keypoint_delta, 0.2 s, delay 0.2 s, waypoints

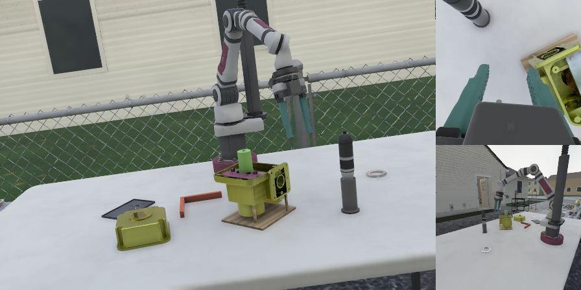R 184 280 1226, 9 97 -23, -96 2 -29, 46. Camera 1258, -3 23 97, 99 14 0

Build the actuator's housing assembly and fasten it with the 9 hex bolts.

R419497484485506513479506551
